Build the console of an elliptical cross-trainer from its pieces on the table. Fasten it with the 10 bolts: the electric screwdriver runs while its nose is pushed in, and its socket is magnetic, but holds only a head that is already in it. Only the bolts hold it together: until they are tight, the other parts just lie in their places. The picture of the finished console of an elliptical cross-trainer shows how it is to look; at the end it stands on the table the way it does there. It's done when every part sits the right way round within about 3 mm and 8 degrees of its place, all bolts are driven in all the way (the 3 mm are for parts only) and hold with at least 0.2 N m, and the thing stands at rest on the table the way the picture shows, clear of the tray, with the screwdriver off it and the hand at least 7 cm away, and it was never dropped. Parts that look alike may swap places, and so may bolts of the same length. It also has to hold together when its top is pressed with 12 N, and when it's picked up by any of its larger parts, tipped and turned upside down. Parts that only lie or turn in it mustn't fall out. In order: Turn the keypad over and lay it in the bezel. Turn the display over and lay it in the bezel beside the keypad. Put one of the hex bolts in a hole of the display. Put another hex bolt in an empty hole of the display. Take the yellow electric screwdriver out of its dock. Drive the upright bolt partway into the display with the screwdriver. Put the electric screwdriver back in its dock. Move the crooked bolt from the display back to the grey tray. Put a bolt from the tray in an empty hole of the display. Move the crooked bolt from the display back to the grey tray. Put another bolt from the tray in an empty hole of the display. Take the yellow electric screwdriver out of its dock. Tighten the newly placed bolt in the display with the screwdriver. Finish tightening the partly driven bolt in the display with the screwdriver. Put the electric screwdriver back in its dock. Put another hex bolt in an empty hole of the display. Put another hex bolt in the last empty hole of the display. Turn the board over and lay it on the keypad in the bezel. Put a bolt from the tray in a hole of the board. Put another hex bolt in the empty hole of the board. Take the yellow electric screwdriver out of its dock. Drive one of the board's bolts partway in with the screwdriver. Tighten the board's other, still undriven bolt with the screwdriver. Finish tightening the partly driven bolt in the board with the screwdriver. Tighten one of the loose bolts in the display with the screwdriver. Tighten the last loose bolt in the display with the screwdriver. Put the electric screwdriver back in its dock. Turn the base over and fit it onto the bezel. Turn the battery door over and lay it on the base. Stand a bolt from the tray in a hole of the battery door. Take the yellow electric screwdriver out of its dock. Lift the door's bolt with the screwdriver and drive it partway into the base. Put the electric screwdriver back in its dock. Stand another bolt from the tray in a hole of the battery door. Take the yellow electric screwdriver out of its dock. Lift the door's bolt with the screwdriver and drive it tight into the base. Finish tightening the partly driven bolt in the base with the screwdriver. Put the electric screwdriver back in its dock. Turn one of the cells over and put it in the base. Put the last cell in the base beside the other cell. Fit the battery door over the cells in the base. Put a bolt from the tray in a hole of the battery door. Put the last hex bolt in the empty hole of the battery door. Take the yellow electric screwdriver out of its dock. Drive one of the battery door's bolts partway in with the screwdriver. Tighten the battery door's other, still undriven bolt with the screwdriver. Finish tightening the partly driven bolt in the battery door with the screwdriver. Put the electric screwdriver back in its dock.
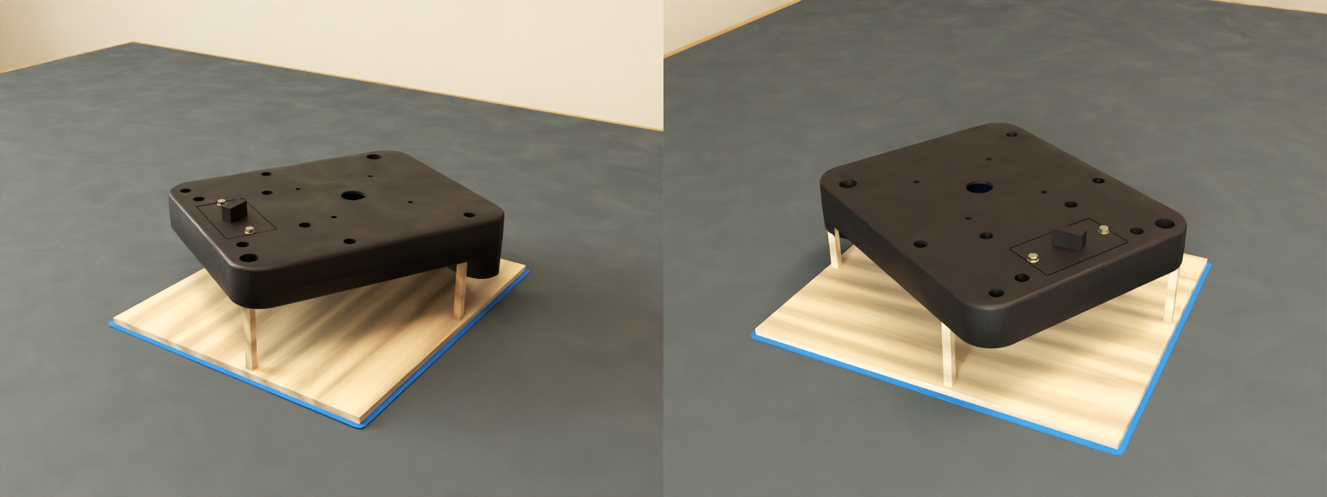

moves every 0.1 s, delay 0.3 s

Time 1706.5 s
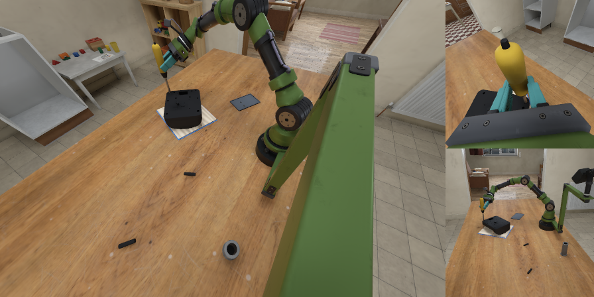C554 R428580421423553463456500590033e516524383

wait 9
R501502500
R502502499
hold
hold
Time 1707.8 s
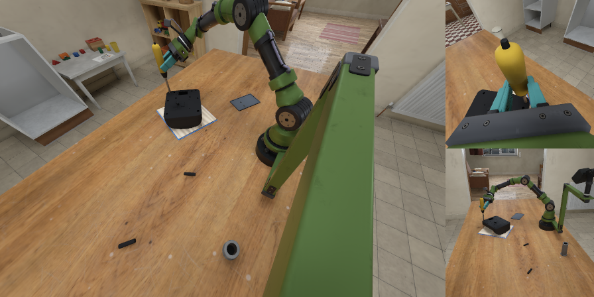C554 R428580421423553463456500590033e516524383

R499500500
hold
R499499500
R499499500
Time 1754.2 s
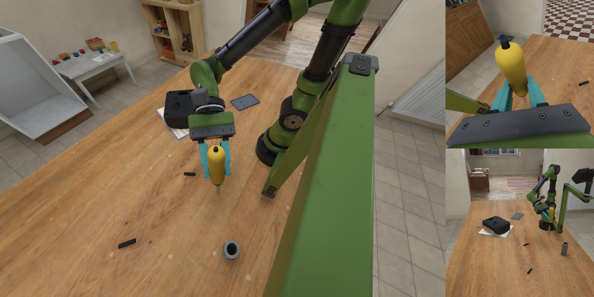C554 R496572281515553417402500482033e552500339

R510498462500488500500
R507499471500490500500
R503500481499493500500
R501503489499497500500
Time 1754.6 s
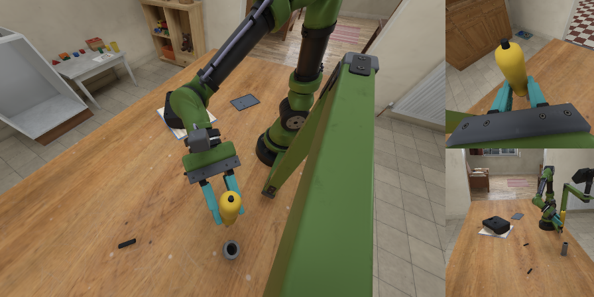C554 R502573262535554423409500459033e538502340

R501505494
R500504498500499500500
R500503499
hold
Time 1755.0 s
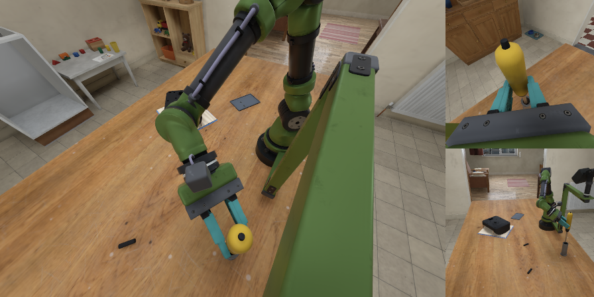C554 R504574252543554428414500449033e529504338

hold
hold
hold
hold
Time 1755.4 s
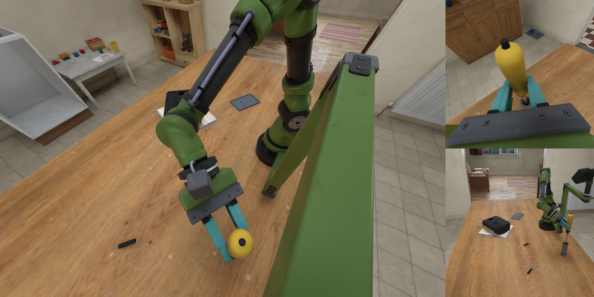C554 R504575251544554428415500448033e528505338

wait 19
R500504500
R500511501
R500520501
R500528500
R499531500
R499531500
R499525500
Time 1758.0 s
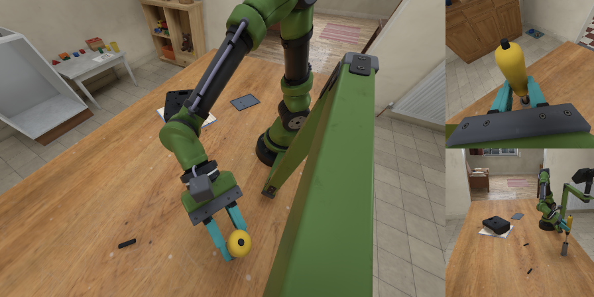C554 R504580252544554428415500448033e525506338

R500519500
R500513500
R500509500
R500506500
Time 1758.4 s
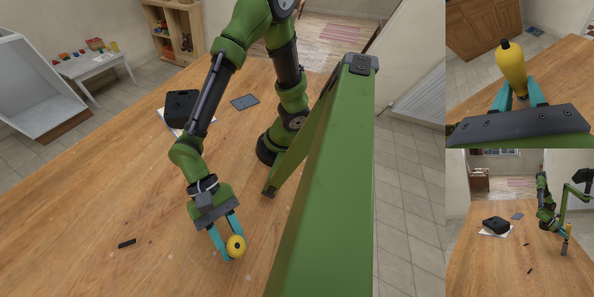C554 R504593251544554428415500448033e516510337

R500504500500500499529
hold
hold
hold
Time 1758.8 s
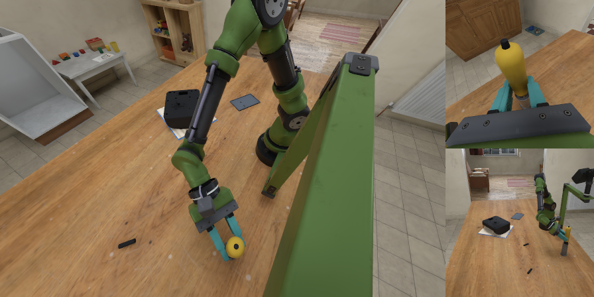C554 R504598251544554428415500448033e513512336

hold
hold
hold
hold
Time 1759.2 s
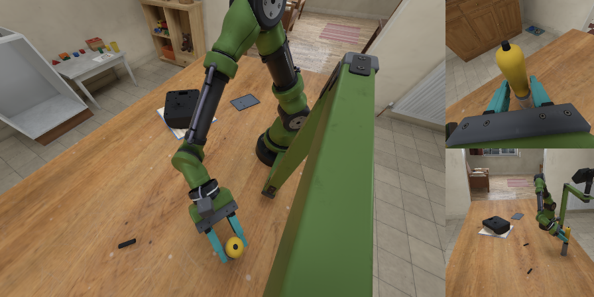C554 R504598251544553428415500448050e512513336

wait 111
R497497505
R492492513
R487486522502501501500
R484482528506503501500
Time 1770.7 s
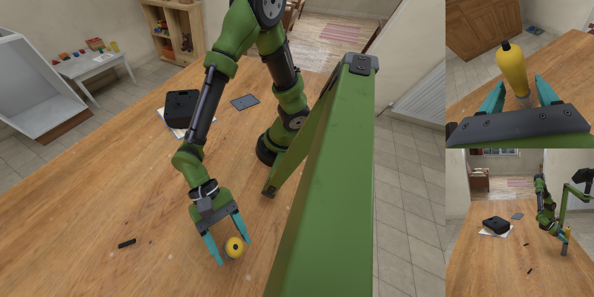C554 R504598251544553428415500448062e512513336

R485483528510505500500
R488487524514506500500
R491492521517507500500
R492495520517507500500
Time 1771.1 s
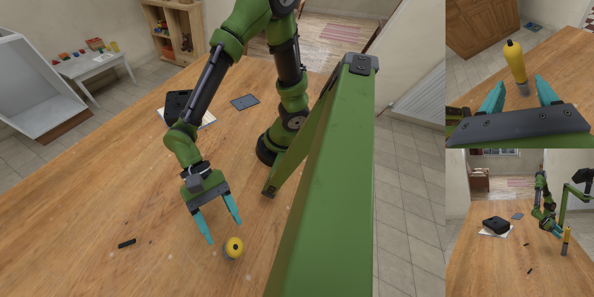C554 R498592262541558430413502451062e518509340

R492497520517507500500
R491499521517507501503
R492500522517507501500
R493500522517507500500
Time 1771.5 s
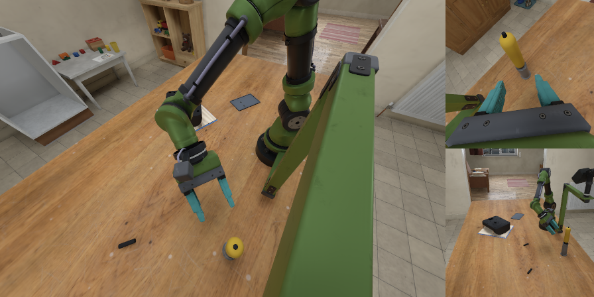C554 R494588271534574442408513462062e529504339

R493500521517507500500
R493501521517507501496
R493502522517507501500
R493503521517507500495
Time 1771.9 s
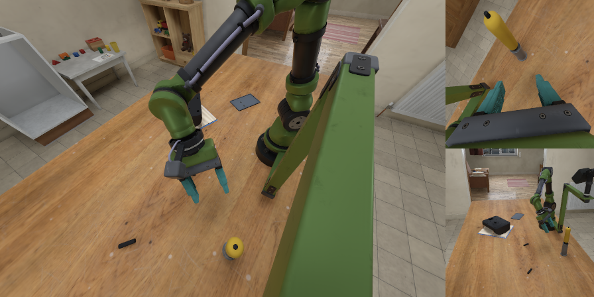C554 R491588281529587460405521477065e534503338

R493504521517507500505
R494505523517507501500
R493506524517507501500
R493506522517507500500
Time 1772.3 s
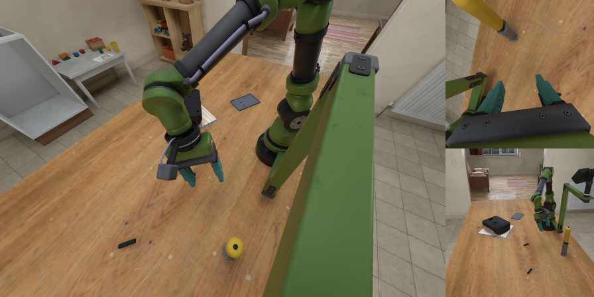C554 R487589290525595481403524494060e535503337

R493506522517507500500
R493507522517507501500
R493508522517507501500
R493508523517507501500
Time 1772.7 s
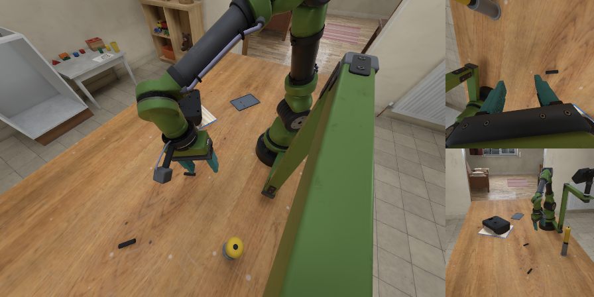C554 R484592300523597503403523510060e532504336

R494509523517507500500
R494510522517507500500
R493511522517507501500
R493512522517507501500
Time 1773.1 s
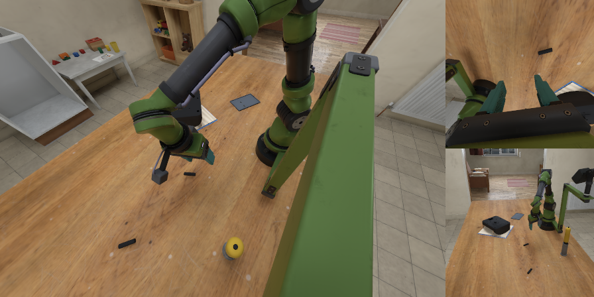C554 R481595310523594525405517526060e527506334

R494513522517507500500
R494514522517507500500
R494515521517507501500
R494515521517507501500
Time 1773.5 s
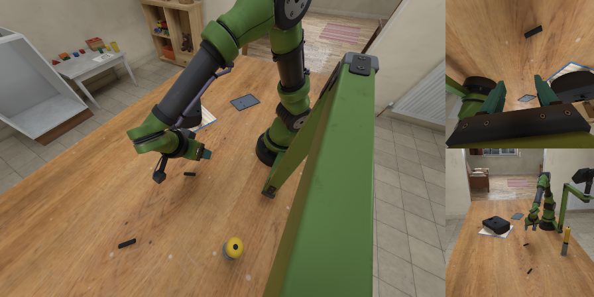C554 R478600320527585546409507540060e519509330

R494517521516507501500
R494520521516507500500
R494522520517506500500
R494523519517506501500
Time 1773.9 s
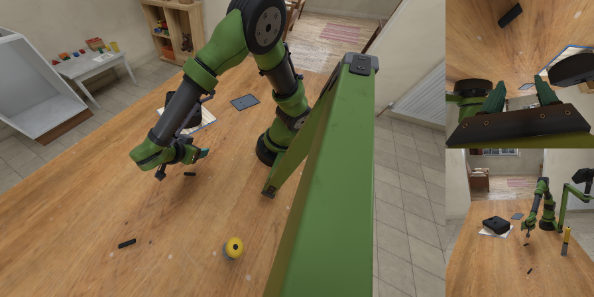C554 R476607330533570563414495550060e510516324

R495522515513506501500
R497521510508504500500
R499517506505502500500
R500512503
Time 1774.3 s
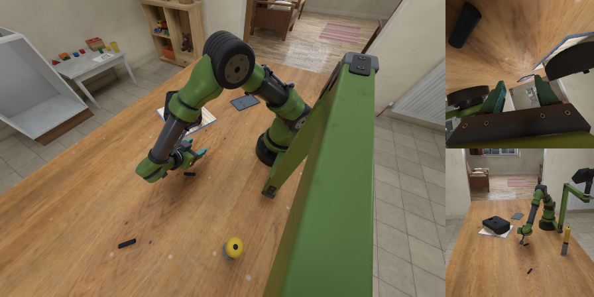C554 R473617338539553575419481556060e500528318

R500507501e496504503
R500505500
hold
hold
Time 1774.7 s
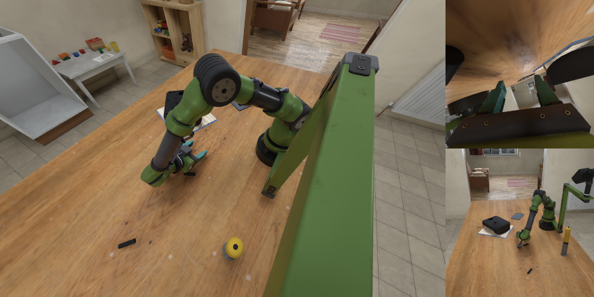C554 R473623341542548577421477557060e495536316

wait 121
R500498500
R501491500
R501486499498499501493
R498490494493495502500
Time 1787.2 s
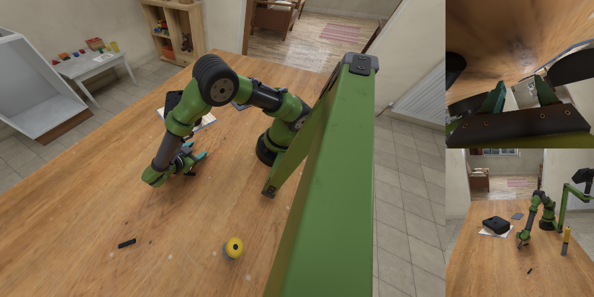C554 R473624341542549577421478557060e494536317

R497497491488493502486
R497501490485492502500
R496503490485491502480
R496504489485491502500
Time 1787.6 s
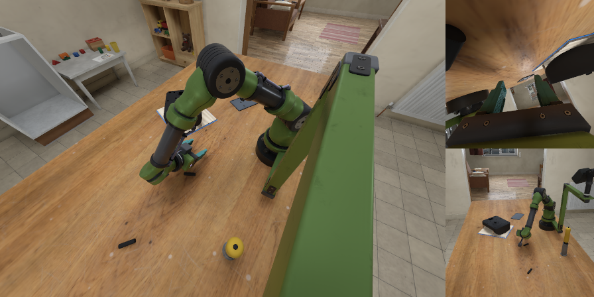C554 R472620340538553576419479555060e497531318

R496504489485492502493
R496504489485492502500
R496503489485492502494
R497502488485492503500
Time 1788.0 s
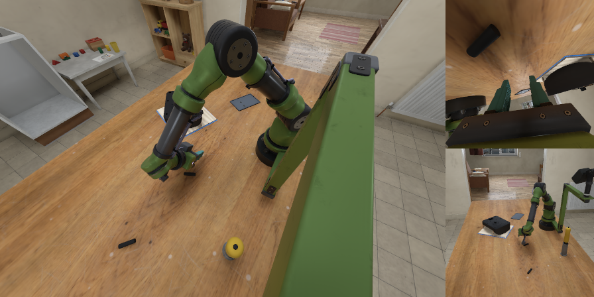C554 R471621335527570566413488548040e501524324

R497502488485491503495
R496502488485491502500
R496502488485492502500
R496503488485492502500
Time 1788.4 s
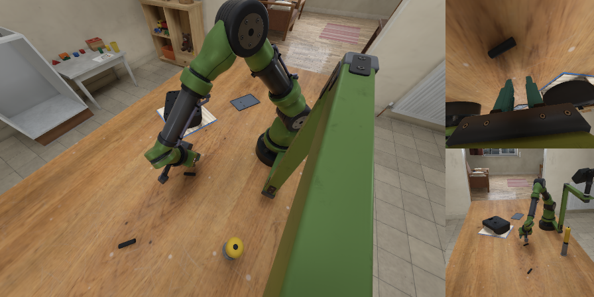C554 R469623329515586549407495537022e507517331

R496503487485492502500
R497502487485492503500
R497502488485492503500
R497502489486492502500
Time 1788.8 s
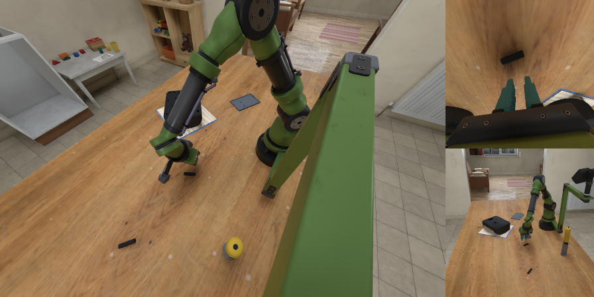C554 R467624325508594532404499527022e510515335

R498501490488493501500
R499501493491495501500e500500513
R499501495494497501500
R499500497496498501500
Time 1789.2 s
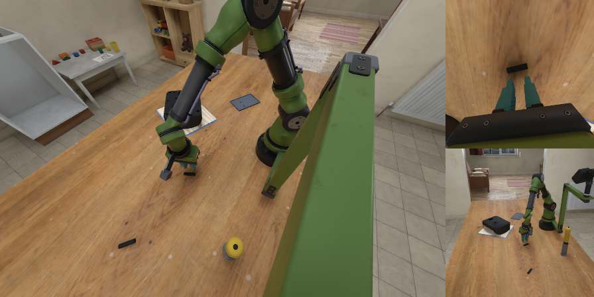C554 R466625319502599511401500515022e512513341

R500499498498498500500
R500499499499499500500
hold
hold
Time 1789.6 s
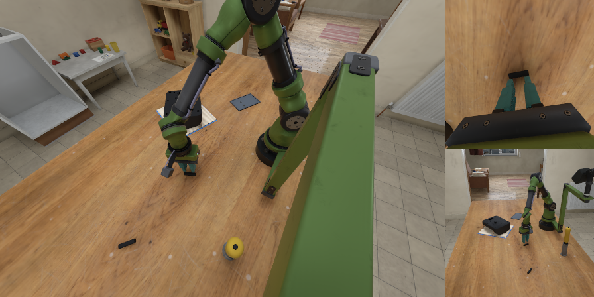C554 R466625317500600501400500509022e512512345

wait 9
R500501500
R499505500
R500510500
R500510499
R500506499
